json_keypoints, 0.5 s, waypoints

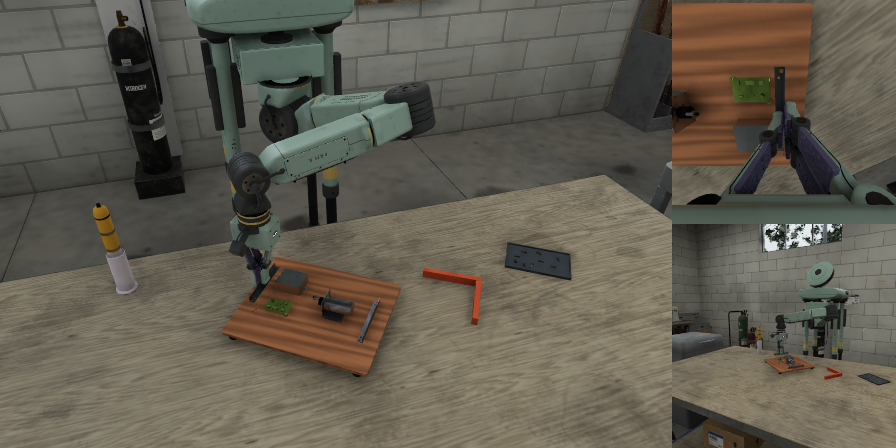R 579 -144 76, 0 0 -100, -60 -80 0, 0. Base. Camera 1392 -207 779, -78 22 -58, 28 96 -1
{"arm": {"points": [579.0, -144.0, 195.7, 585.5, -135.7, 75.7, 573.2, -152.1, 75.7]}, "base": [0.0, 0.0, 0.000]}

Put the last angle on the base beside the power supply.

{"arm": {"points": [577.5, -144.6, 179.6, 584.0, -136.3, 59.7, 571.7, -152.7, 59.6]}}
